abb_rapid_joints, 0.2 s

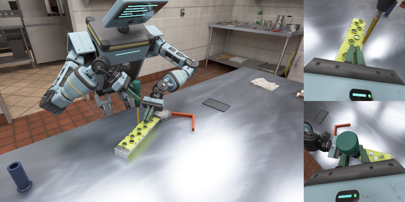R joints 78 44 -29 125 70 -82 8, 518 -157 208, 46 55 -69, 77 -64 0, 29. L joints 99 22 -94 104 22 -31 -128, 520 -114 64, 45 -77 -45, -87 -50 0, 7. Torso joints 352. Base. Camera 1145 -542 601, -70 52 -49, 60 80 0
T_ROB_R: MoveAbsJ [77.5,43.6,-29.2,124.6,69.9,-82.5,7.8], vmax, fine, tool0;
T_ROB_R: g_MoveTo 29.0;
T_ROB_L: MoveAbsJ [99.1,21.7,-93.7,104.3,21.8,-31.0,-127.6], vmax, fine, tool0;
T_ROB_L: g_MoveTo 6.5;
Set_torso [351.7];
Set_base [0.0,0.0,0.0];

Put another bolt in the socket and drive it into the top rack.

T_ROB_R: MoveAbsJ [76.9,43.7,-29.3,124.7,69.5,-82.0,7.6], vmax, fine, tool0;
T_ROB_R: g_MoveTo 0.0;
T_ROB_L: MoveAbsJ [99.3,21.7,-94.3,104.1,22.4,-31.1,-127.7], vmax, fine, tool0;
T_ROB_L: g_MoveTo 8.6;
